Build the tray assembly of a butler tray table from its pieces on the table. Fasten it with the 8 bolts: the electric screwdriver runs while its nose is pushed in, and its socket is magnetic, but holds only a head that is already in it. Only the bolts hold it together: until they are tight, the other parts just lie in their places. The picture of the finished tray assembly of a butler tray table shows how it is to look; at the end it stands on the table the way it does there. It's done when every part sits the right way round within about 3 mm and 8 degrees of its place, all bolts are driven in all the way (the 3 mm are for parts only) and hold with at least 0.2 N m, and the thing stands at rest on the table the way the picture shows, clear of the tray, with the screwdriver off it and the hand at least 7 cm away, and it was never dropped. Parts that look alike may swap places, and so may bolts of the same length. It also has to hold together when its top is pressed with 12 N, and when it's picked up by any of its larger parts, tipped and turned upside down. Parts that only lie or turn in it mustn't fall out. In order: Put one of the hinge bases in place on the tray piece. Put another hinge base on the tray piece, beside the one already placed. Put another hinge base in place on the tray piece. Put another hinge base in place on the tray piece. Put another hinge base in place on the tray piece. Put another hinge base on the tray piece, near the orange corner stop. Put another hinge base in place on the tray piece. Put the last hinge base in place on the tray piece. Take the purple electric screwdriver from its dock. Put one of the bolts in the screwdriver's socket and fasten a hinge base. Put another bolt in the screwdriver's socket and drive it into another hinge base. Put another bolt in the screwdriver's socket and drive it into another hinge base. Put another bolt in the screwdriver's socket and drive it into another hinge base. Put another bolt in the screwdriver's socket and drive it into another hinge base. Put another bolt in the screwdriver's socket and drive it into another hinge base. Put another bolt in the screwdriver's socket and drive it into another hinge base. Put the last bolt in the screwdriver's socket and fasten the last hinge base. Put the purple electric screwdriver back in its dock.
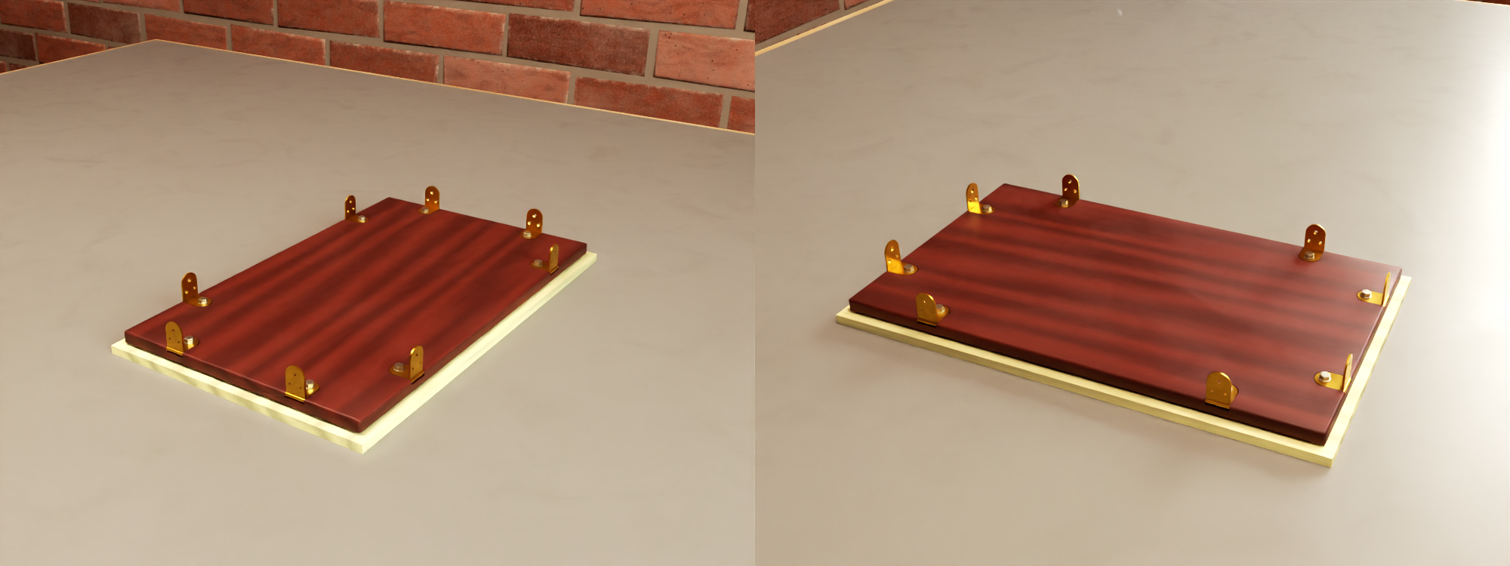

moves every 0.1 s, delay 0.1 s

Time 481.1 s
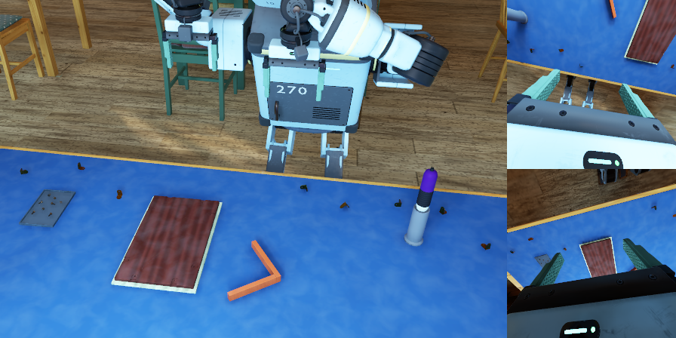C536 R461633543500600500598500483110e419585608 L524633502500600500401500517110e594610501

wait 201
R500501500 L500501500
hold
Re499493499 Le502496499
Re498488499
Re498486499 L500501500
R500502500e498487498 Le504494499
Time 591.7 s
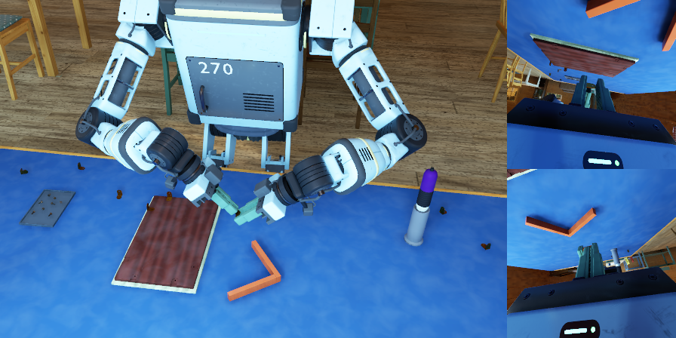C536 R489688463566574490516499599000e399666521 L491691461425565512483500401018e593661502

hold
hold
hold
L500500500500501500500
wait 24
L500500500500500500515
L500500500500500500513
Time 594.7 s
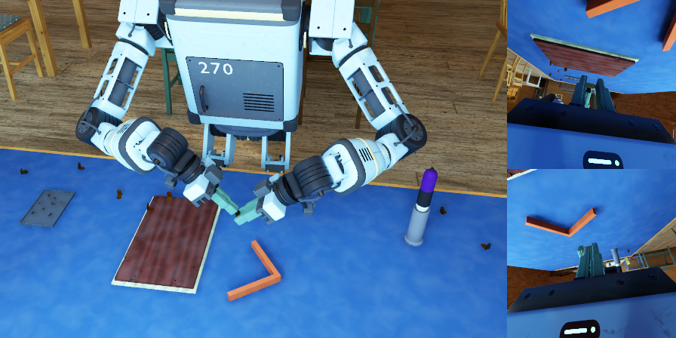C536 R489688463566574489516500599000e399666521 L491691461425565513483500401018e592661502

hold
hold
hold
R498498500 L501496500
R495496501 L503490499e505493497
R486495500497496503500 L505479498
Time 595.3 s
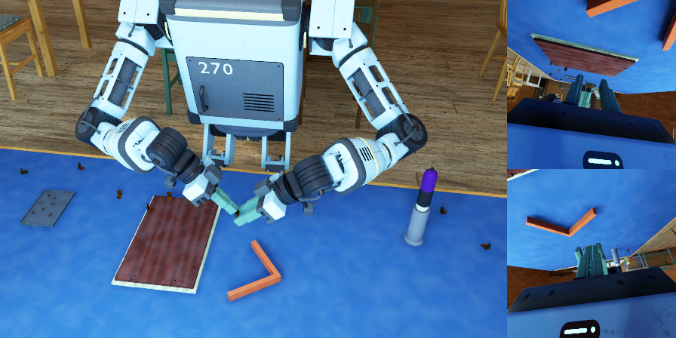C536 R489687463566574490516500599000e399666521 L491690461425565513483500401031e593661501

R477496498494491506500 L506469499
R465502495489484511500 L507462498
R456509492486477515500 L507461498
R449514490484471518500 L508459499
R448516490485468519500 L512460500499501500483
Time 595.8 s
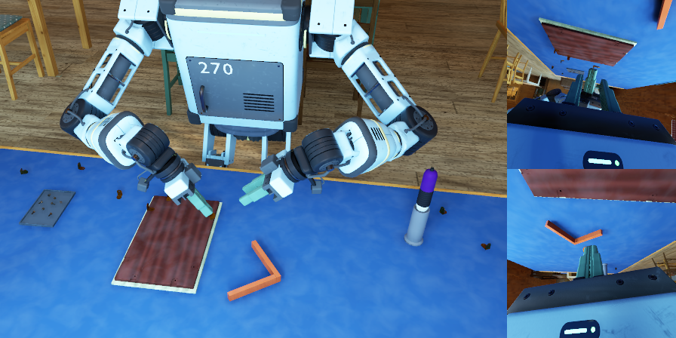C536 R471688461554584492486518597000e391660520 L495672460425565513483499401031e596654498

R448516491486467519500 L519467503498502498500
R448516491488466519500 L528475506496503496500
R448517492490465519500 L537486510494505495500
R447517492492465518500 L544495513492507493500
R448517492495465517500 L549500515491509492500
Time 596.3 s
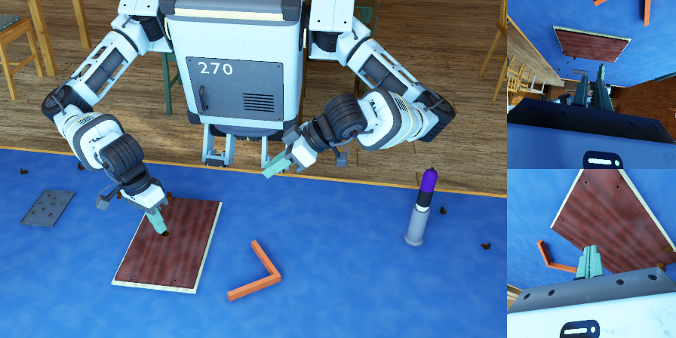C536 R443697456525597497425521563000e382649518 L509658463430571511477493403014e605645499

R451516492497466517500 L551501516491509492500
R459516494498471514500 L552502516492509492500
R470515495499479510500 L552502515492509491500
R482513497500488506500 L552502515492510491500
R491509498500495503500 L552502516493510491500
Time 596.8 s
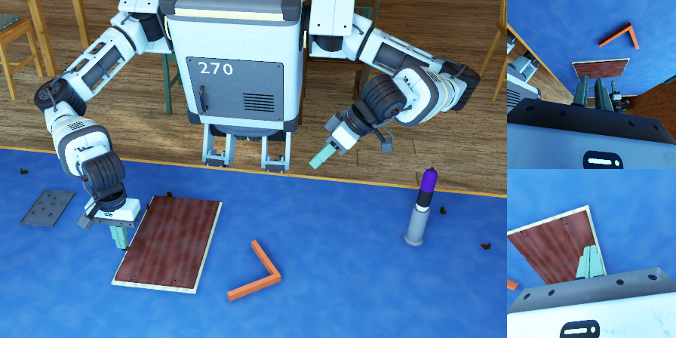C536 R421706452501600500401501517000e379644518 L537659471444582509460482410014e623632515

R498505499 L551502515494510491500
R500502500 L551501515494510491500
L551500514493510491500
L552501514494510491500e507448537
Re499497499 L552501514495510491500
